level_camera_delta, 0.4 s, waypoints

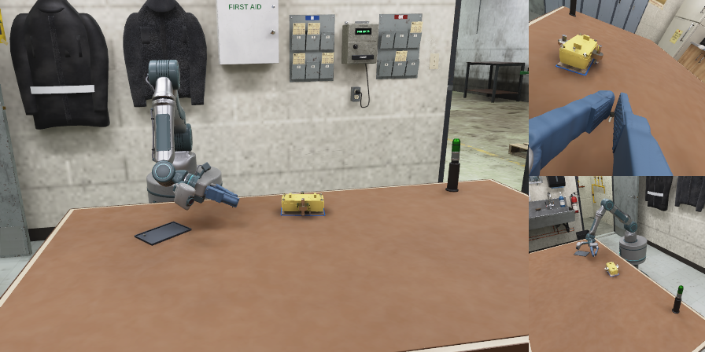R -106 473 1324, 92 35 -16, -14 -8 -99, 6. Base. Camera 550, -1 28 96, 100 2 0

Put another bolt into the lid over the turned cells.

R647482564495481504494 B500500500
